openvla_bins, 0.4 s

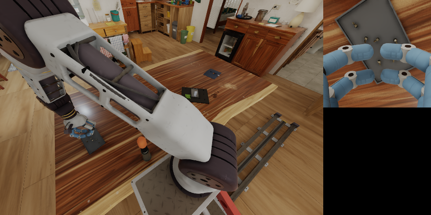R -421 151 618, 12 75 65, -96 27 -13, 7, tips 18 -11 130, 18 12 131, -18 12 130, -18 -11 131. Base. Head -34 50. Camera 1388, 0 -64 -77

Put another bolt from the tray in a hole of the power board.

113 145 140 130 127 127 14 128 128 128 128 128 128 128 128 128 128 128 128 128 128 128 128 128
